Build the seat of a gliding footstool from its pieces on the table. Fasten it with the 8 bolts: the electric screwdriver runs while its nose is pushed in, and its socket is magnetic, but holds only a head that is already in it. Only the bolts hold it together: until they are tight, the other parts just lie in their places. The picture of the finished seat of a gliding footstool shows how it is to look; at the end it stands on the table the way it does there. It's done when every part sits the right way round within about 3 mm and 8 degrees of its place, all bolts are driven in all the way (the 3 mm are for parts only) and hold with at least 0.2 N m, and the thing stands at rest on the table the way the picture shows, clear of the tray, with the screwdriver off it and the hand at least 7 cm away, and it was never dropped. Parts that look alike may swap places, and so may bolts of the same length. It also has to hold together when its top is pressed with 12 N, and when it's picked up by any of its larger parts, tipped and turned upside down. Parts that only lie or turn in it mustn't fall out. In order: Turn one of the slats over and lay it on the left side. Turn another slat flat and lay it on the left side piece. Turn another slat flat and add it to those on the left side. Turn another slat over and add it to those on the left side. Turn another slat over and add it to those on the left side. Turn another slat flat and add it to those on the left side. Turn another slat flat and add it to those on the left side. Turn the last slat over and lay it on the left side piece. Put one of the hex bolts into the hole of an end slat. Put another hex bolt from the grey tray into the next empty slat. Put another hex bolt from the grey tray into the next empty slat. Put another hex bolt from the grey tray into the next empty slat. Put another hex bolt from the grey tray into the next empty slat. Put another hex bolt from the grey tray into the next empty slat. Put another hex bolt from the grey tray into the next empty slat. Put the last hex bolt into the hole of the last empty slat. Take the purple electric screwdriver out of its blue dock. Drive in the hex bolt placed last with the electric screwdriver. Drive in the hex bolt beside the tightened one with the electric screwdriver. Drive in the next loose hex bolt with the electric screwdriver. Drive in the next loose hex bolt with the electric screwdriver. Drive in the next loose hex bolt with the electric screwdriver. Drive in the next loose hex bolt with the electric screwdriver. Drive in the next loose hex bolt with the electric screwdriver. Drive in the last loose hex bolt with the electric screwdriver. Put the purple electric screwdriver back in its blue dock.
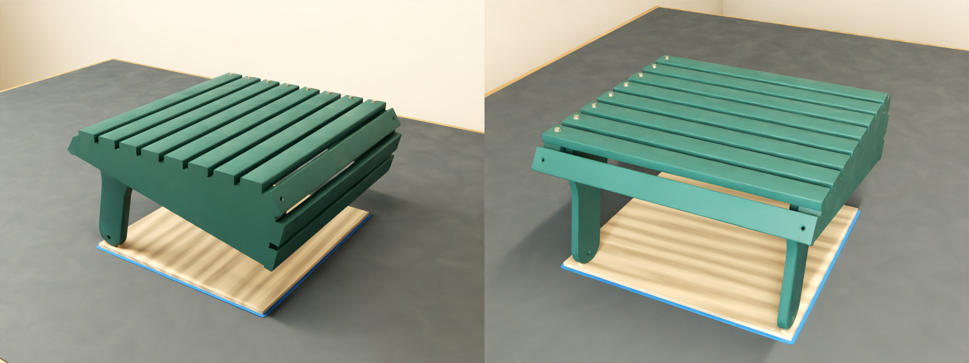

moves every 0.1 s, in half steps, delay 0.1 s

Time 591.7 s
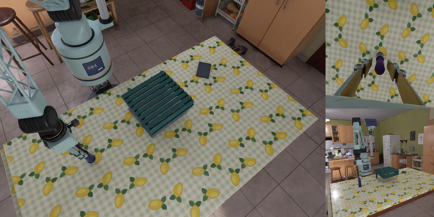C560 R400717320499600501562501421061e394524366

hold
hold
R500500500500498500460
R500500500500498500460
R500500500500500500460
R500500500500502500460
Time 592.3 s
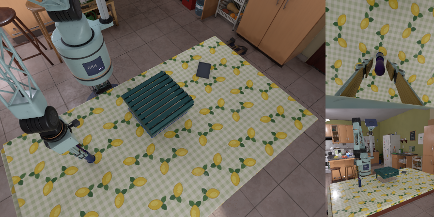C560 R400718320499600500562501422047e395524365

R500500500500500500468
hold
hold
hold
hold
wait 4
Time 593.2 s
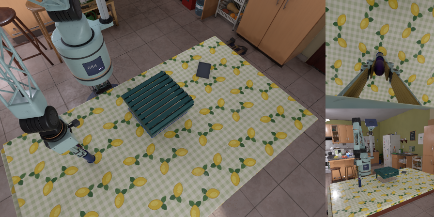C560 R400717320499600500562501422030e394524365

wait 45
R500498500
R500486500
R500468500
R500442500
R502424498
R502408500
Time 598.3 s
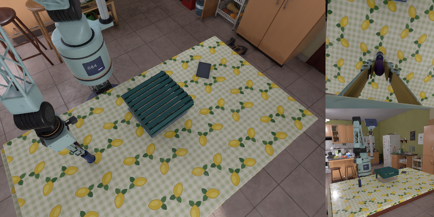C560 R400709320499600500562501422030e394519370

R502402500
R510402505
R521406510
R542418524
R561430537
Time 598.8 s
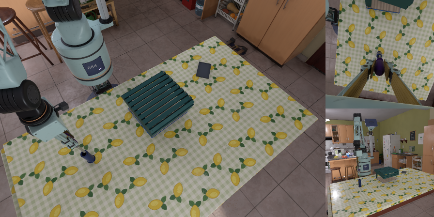C560 R403683322499600500562500422030e393504388

R572442546
R575448550502500498500
R581458549
R588468547
R589478550
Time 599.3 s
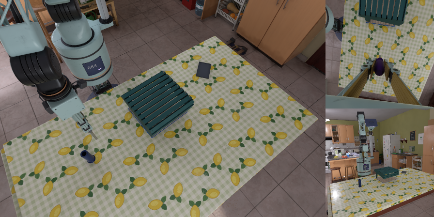C560 R426668336498600499562501422030e403493408

R589486552
R589490552
R589494552
R589496554
R589498556
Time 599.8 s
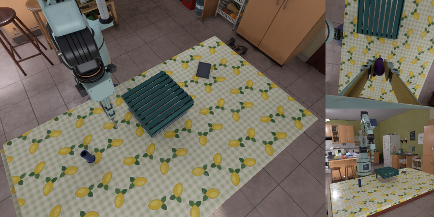C560 R450665350498600499562501421030e414491417

R589500552
R589498550
R591498550
R591498554
R591500556
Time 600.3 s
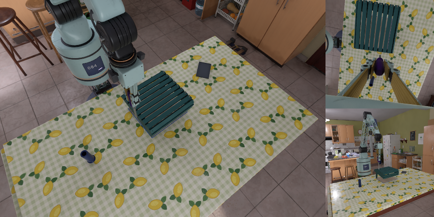C560 R474665364497600499562501422030e426492425

R589502556
R591502554
R591500554
R591500556
R589500556
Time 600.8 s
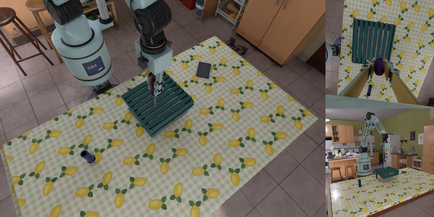C560 R498665379497600499562501422030e439494431

R581502551
R572502542
R555502530
R540498520
R521498510
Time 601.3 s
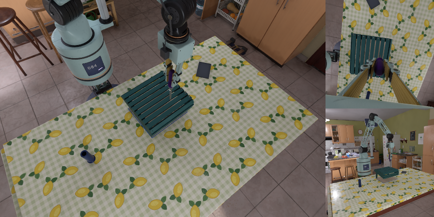C560 R515665390498600500562501422030e448497436

R508500503
hold
hold
hold
B500499500
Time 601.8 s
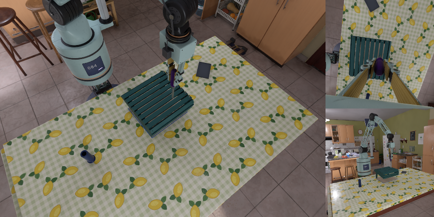C560 R516665390499600500562501422030e448497436

B500494500
B500486500
R498498500 B500477500
B500469500
B499462500
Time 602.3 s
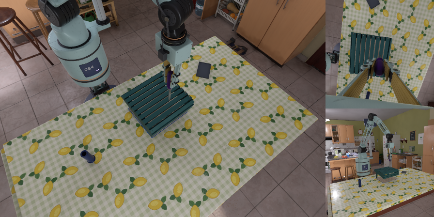C560 R509665385499600500562501422030e441497431

B499456499
R500498500500500498500 B500450499
B500445500
B500441500
B500437500
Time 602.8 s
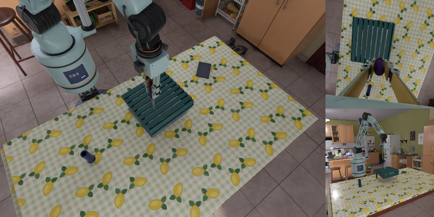C560 R486665369500600500562501422030e417497415

B499435499
B499434499
B500434500
B500435500
B500437500
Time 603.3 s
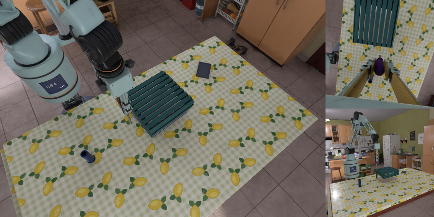C560 R456665348500600501562501421030e387497394

B500440499
B499444499
B500449500
R500498502498500502500 B500455500
B499462500
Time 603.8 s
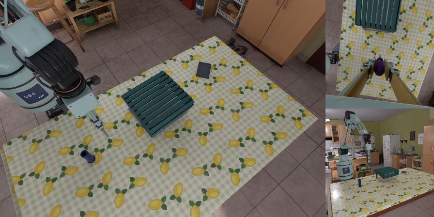C560 R431665331500600500562501421030e363497378

B500468500
B501476500
B500484500
B499493500
hold
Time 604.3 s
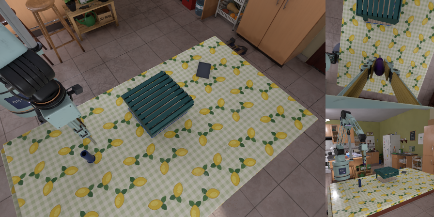C560 R421665325499600500562501421030e354497371

hold
hold
hold
hold
hold
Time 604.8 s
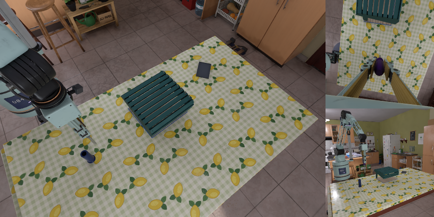C560 R422665325499600500562500421030e354497371

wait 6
R502498502
R513498509
R528498517
R549500527
R566502537
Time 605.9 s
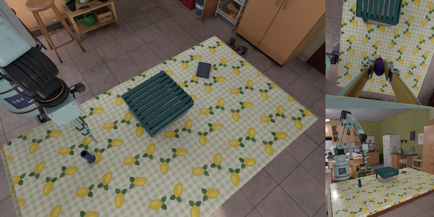C560 R426665328499600500562500421030e357498373

R580502547
R587502551
R589502554
R591502554
R591500554
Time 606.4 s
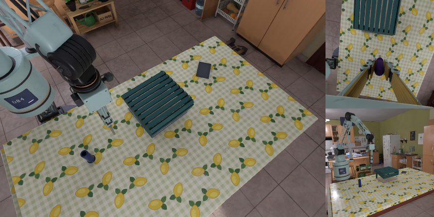C560 R448666341497600499562501421030e372505379

R593500552
R595500554
R597498554
R593498556
R588498558
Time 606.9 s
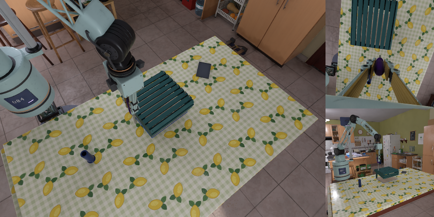C560 R474666356497600499562501421030e386514387

R588500558
R589500554
R591500552
R591500554
R591500554
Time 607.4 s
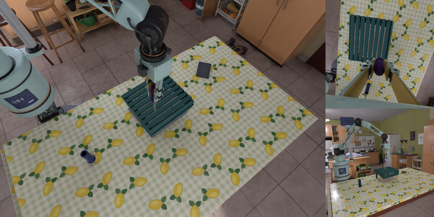C560 R498666371497600500562501421030e401526394

R591500554
R593502554
R591504554
R589504554503498494500
R585504549
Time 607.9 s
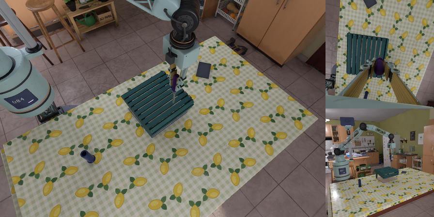C560 R523667387497600500562502421030e417544402

R574506542
R557512532500500496500
R532516519
R515518510
R504510502
